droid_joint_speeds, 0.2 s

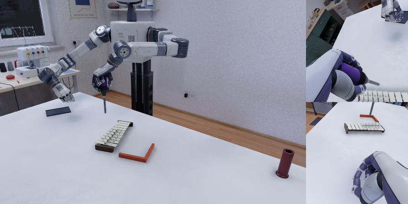R joints 36 44 -40 83 97 -77 -36, 492 -208 92, -40 21 -89, 47 88 0, 0, tips 17 39 106, 19 51 108, 7 45 62, -10 43 56, -22 42 51. L joints 85 38 -84 84 98 -58 -22, 623 110 260, 0 1 -100, -45 89 0, 27, tips 15 -23 124, 24 -65 125, 6 -65 125, -10 -44 56, -22 -42 51. Torso joints 727. Base. Camera 1510 714 617, -87 -33 -38, -36 93 1

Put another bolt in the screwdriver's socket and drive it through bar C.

[-0.13, 0.01, 0.09, 0.12, 0.03, 0.27, 0.65, 1.00, 0.000, 0.000, 0.000, 0.000, 0.000, 0.000, 0.000, 0.000, 0.000, 0.000, 0.000, 0.000, 0.000, 0.000, 0.000, 0.06, 0.00, -0.01, 0.20, -0.09, -0.01, 0.26, 0.88, 0.000, 0.000, 0.000, 0.000, 0.000, 0.000, 0.000, 0.000, 0.000, 0.000, 0.000, 0.000, 0.000, 0.000, 0.000, 0.000, 0.000, 0.000, 0.00]
